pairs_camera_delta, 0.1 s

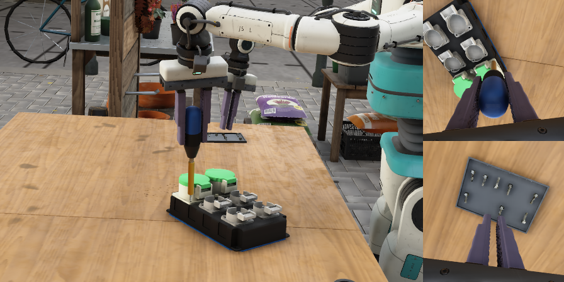R 45 -48 2183, -18 96 22, 92 9 37, 10. L -40 -9 1466, -3 88 46, -95 11 -28, 36. Base. Camera 1363, 6 -96 -27

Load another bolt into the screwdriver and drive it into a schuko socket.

R: position x=-1 y=+1 z=+30 rotation rx=+0.0 ry=+6.6 rz=-3.2 | L: position x=+0 y=-1 z=+0 rotation rx=+0.1 ry=+0.0 rz=+0.0 grip=-36 | base forward=+0 left=+0 turn_left=+0.0
